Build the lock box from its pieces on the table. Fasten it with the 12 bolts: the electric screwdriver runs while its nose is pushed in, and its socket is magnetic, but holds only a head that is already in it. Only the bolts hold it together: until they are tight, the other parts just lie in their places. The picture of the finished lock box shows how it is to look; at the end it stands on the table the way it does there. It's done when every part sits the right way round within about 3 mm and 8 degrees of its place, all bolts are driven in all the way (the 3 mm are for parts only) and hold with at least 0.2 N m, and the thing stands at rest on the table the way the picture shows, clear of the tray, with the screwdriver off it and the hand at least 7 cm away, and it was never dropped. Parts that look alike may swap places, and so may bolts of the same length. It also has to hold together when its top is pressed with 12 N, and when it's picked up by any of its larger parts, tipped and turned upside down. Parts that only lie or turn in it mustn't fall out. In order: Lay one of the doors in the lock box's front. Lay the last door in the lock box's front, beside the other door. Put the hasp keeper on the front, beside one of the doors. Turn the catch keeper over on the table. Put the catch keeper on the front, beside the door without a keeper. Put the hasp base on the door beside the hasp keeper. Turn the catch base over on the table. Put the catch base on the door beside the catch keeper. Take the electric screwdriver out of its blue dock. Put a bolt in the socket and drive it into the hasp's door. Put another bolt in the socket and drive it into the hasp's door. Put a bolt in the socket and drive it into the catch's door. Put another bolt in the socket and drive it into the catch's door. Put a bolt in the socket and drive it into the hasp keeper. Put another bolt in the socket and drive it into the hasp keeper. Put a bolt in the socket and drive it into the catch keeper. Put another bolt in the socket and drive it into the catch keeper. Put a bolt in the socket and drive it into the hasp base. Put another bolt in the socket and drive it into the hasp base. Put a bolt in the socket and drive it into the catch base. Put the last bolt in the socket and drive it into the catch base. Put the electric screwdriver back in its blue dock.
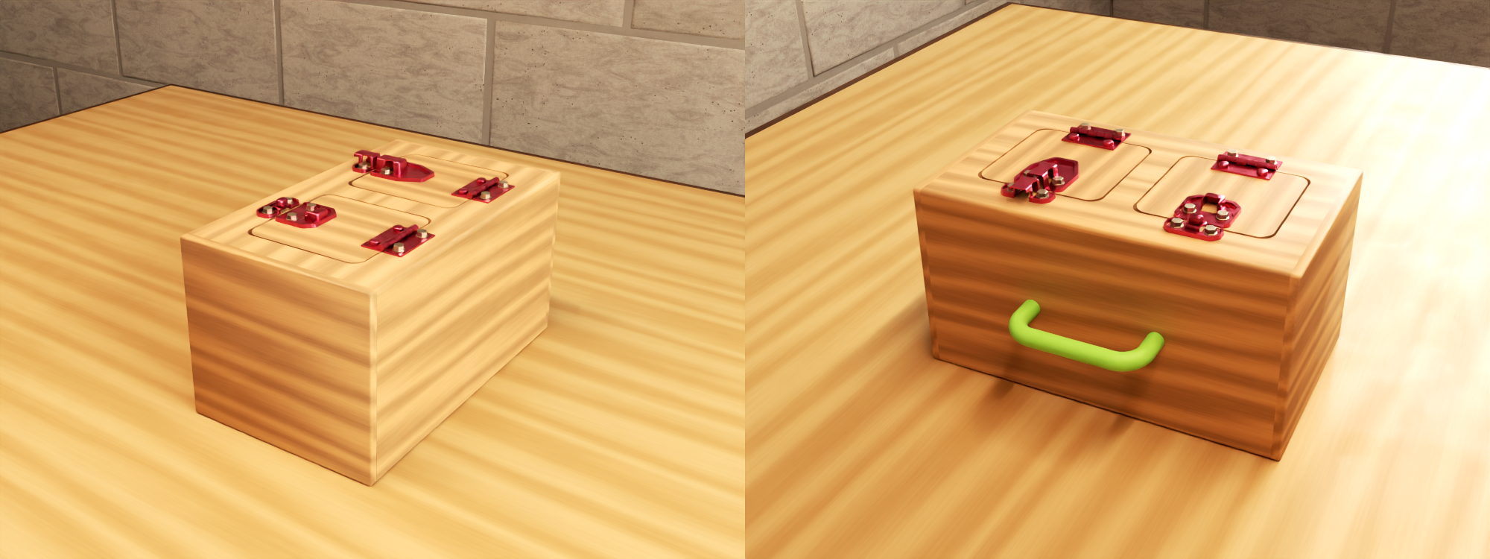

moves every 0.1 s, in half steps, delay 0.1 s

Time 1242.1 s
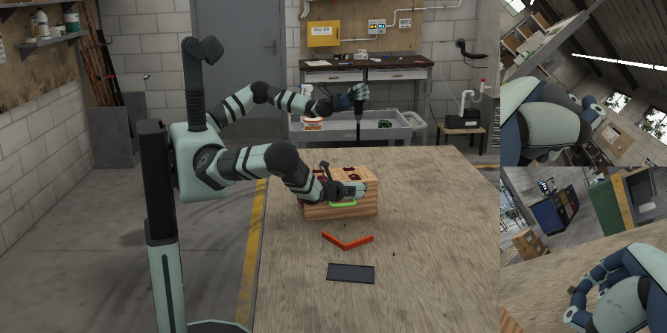C520 R581660640528527592596500471000t515533589i516544591m506538552r492536547e517607558 L589586662512470406405523481000t533446586i517470564m504472561r492474555e501598736

R507500559523486494500
R507502559521486495500
R509502558521488495500 Lm501490484
R510500560522488497500
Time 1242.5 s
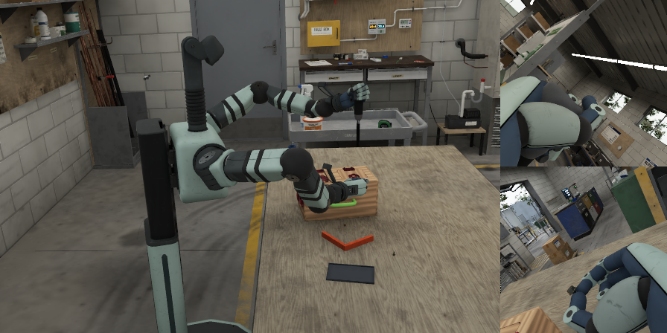C520 R583660652519511598598500481000t515533589i516544591m506538552r492536547e526615568 L589586663512470406405523481000t533446586i517470564m504472561r492474555e501598736

R508500561522486497500
R508502563522486497500
R508502561522488497500
R506502555521488499500
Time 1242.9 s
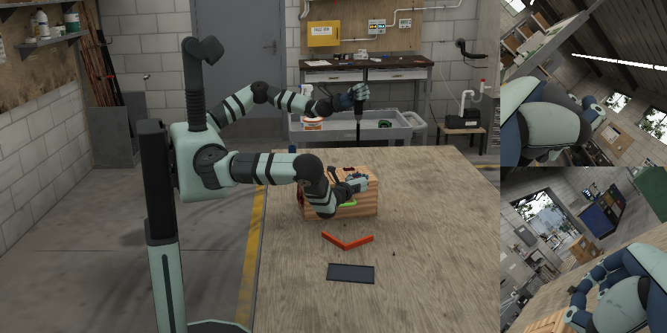C520 R585661664511496599599500489000t515533589i516544591m506538552r492536547e532621576 L589586663512470406405523481000t533446586i517470564m505472561r492474555e501598736

R505502547519490500500
R503500535515492499500
R502498525508496499500
R500498513504498499500 Li500493478
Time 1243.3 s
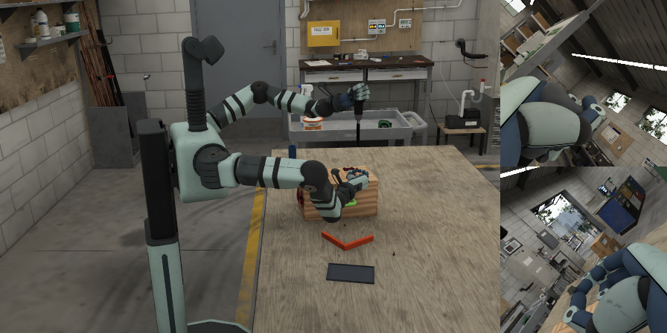C520 R587661674503483598600500497000t515533589i516544591m506538552r492536547e536630585 L589586663512469406405523481000t533446586i517470564m505472561r492474555e501598736

hold
hold
hold
hold
hold
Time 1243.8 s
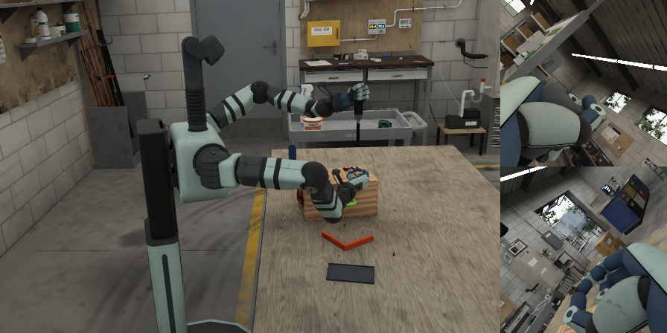C520 R587661675502481598600500498000t515533589i516544591m506538552r492536547e536631587 L589586663512469406405523481000t533447587i516470564m505472561r492474555e501598736

hold
hold
hold
Lt495490495
hold
hold
R496498501
hold
hold
hold
hold
Lt496489493r501489485
Lm500490484
hold
hold
hold
Li501494478
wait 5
Lr501489486
L496502501
R498498501500496500500 L494510500500504500500
R498498501500492500500 L494524500500508500500
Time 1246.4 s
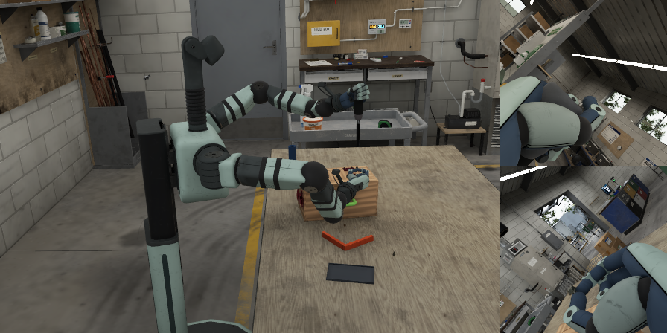C520 R587661675501481598600500499000t515533589i516544591m506538552r492536547e536631587 L589587663512469405405523481000t533447586i517470564m504472561r492474555e502599736

R498498501500490500500 L494538500502512499500
R498496501499488498500 L494550500502514499500
R498496501501486497500 L492554501500514500500
R498498501501486497500 L492548501500512500500m501490484
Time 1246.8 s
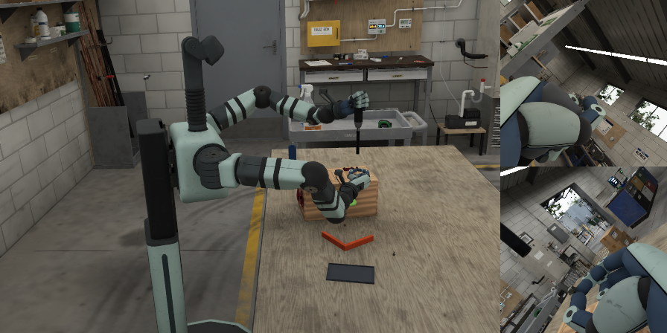C520 R587661675495481598600500505000t515533589i516544591m506538552r492536547e536631587 L588594662504470405403523488000t533447586i517470564m504472561r492474555e504604736

R496498501500490500500 L491538499502508499500
R496498501 L492524501502506499500
L494512500
R496498501
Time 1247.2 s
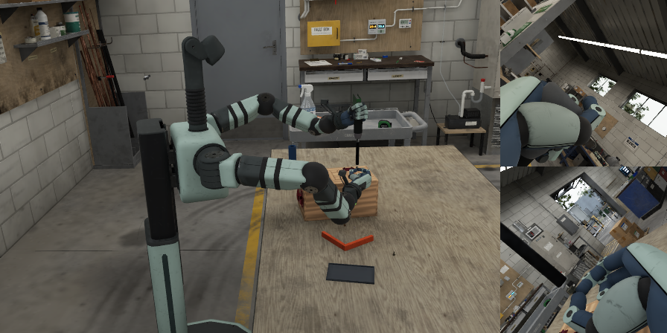C520 R587661675488481597599499512000t515533589i516544591m506538552r492536547e537631587 L587604662498470405403523495000t533447586i517470564m505472561r492474555e506610736

L496500499
Li500493478
L496498501
hold
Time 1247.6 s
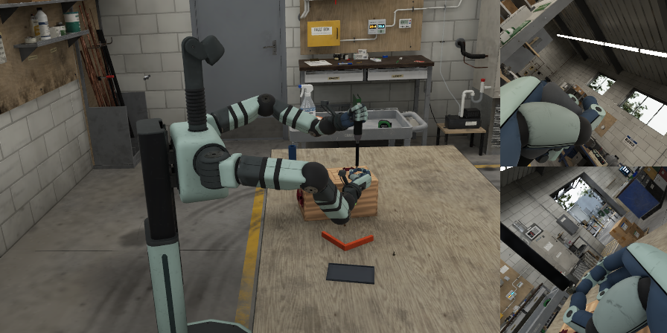C520 R587661675488481597599499512000t515533589i516544591m506538552r492536547e537631587 L587604662498470405403523495000t533447586i516470564m505472561r492474555e507611736

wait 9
R498496501507500496500
R498496501516502490500
R497498503521506489500
R496498501524506490500
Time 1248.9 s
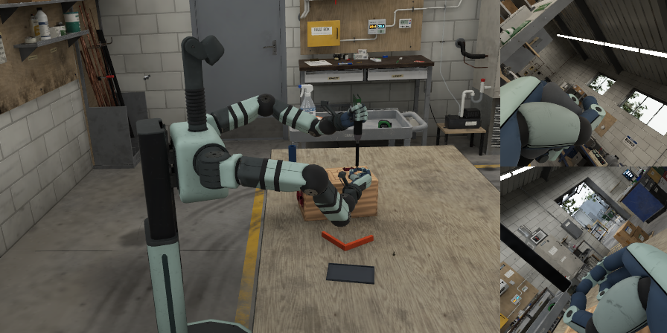C520 R587660675488476596599495512000t515533589i516544591m506538552r492536547e537635589 L587604662498470405403523495000t533447586i516470564m505472561r492474555e507611736

R496496501518504492500
hold
R496494501
R496494499
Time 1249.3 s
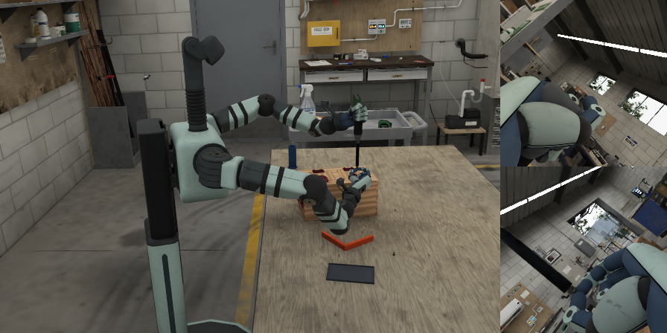C520 R587660675489465593599489508000t515533589i516544591m506538552r492536547e536643592 L587604662498470405403523495000t533447586i516470564m505472561r492474555e507611736

hold
R499496503
Li501494478
R499496503
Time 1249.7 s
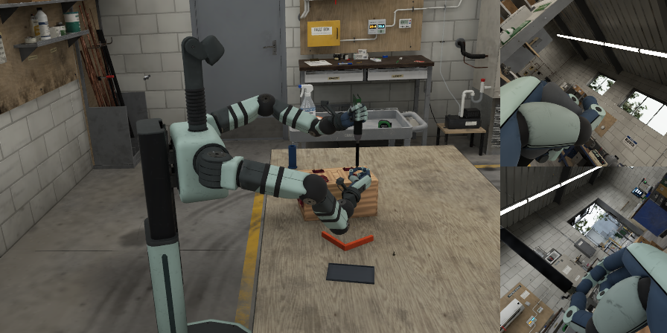C520 R588659676489465593599489508000t515533589i516544591m506538552r492536547e537643593 L587604662498470405403523495000t533447586i516470564m505472561r492474555e507611736

R497496503
R497496503498500501500 Lr500489486
R499496503494500502500
R498498501489500506500t500506498 Lt496489493
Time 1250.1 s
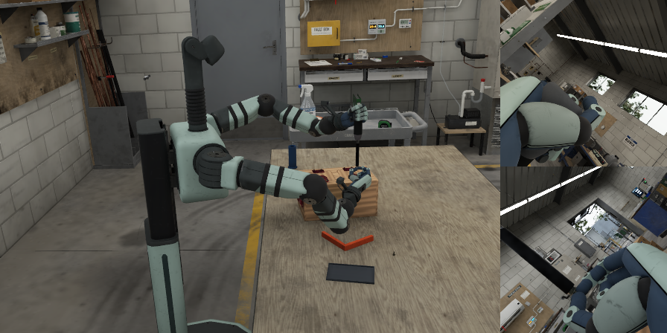C520 R588659676489466593599489508000t515533589i516544591m506538552r492536547e537641592 L587604662498470405403523495000t533447586i517470564m505472561r492474555e507611736

R496498499485500507500
R495498497484500508500
R495498497484500508500
R495498497484500508500
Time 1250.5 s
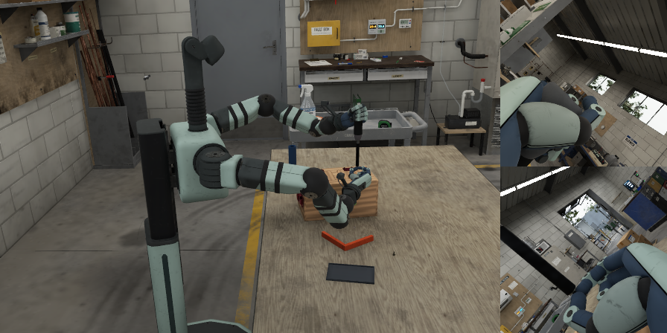C520 R588659676491475596600495508000t515533590i516544591m506538552r492536547e537634589 L587604662497470405403523495000t533447586i517470564m505472561r492474555e507611736

R497496497487500506500
L496496501500498500500r501489487
R496498499498500501500
Rt501506497
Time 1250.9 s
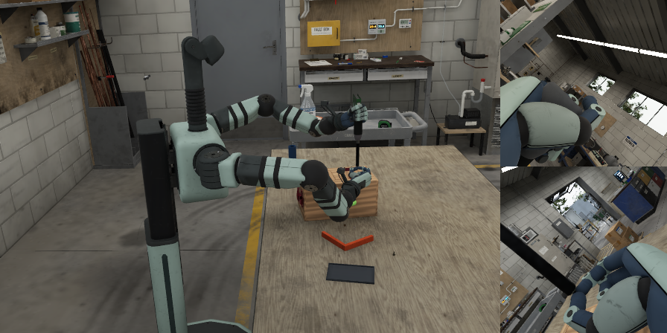C520 R588659675492481598600500508000t515533590i516544591m506538552r492536547e536630587 L587604662498469405403523495000t533447586i517470564m505472561r492474555e507611736

hold
hold
hold
hold
Li500493478
hold
hold
Lm500489485
hold
hold
hold
Lt495490494
hold
hold
hold
hold
Lm501490484
Lt496490494
hold
hold
Lr502489486
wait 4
Li501494478m500490484
hold
hold
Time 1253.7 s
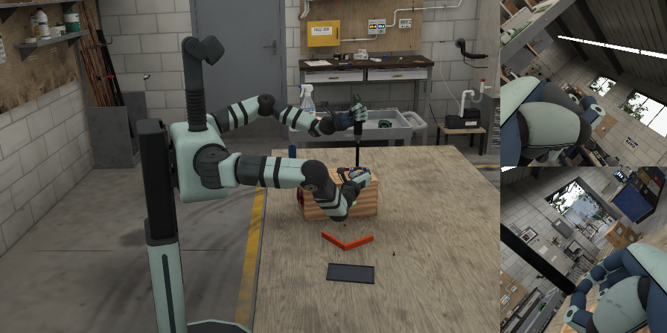C520 R587659675492482598600500508000t515533590i516544591m506538552r492536547e536629587 L587604662498469405403523494000t533447586i517470564m504472561r492474555e507611736

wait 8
Lt496490494
hold
hold
hold
hold
Lm501490484
hold
hold
Li500493478
Lm501490483
hold
hold
hold
hold
Lr501489486
hold
hold
hold
Lm500490483
hold
hold
hold
hold
hold
hold
hold
Lm501490484
hold
hold
hold
hold
hold
Li501494478
Lm500490484
hold
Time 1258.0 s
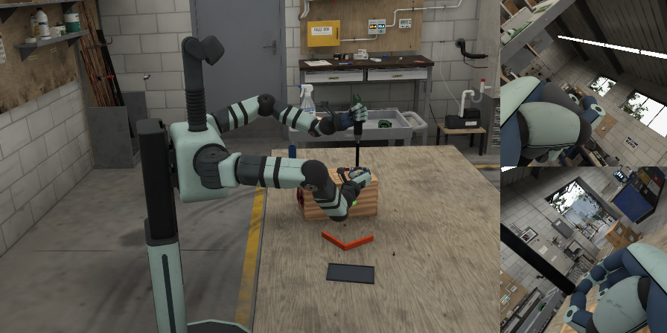C520 R587659675492482598600500508000t515533590i516544591m506538552r492536547e536629587 L587604662498469405403523494000t533447586i517470564m504472561r492474555e507611736

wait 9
Lm501490484
hold
hold
hold
hold
hold
Li500493478
hold
Rt500503498i500497498
Rt500499500i500499500
Ri500501500
Rt500499500
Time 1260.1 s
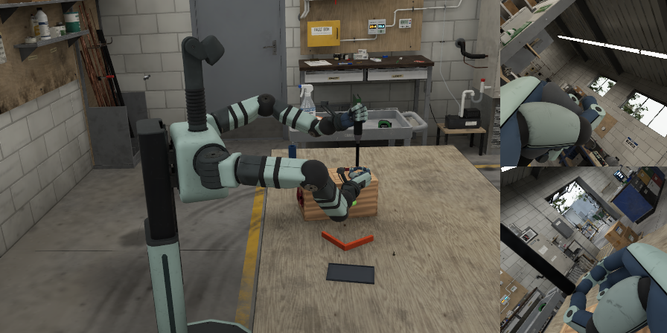C520 R587659675492482598600500508000t515533590i516545591m506538552r492536547e536629587 L587604662498469405403523494000t533447586i516470564m505472561r492474555e507611736

Rt500499500i500502500 Lr501489487
Rt500497500i500503500m500500502r500499501
Rt500494500i499507500m500499505r500499504
Rm500498506
Rm500499506r500499505
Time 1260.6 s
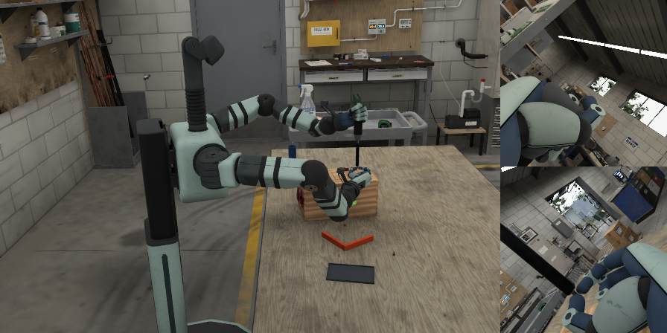C520 R587659675492482598600500508000t515530590i516548591m506537554r492535548e536629587 L587604662498470405403523494000t533447586i516470564m505472561r492474555e507611736

Rm499500505r500499505
hold
hold
R497498499r500500501 L496496499
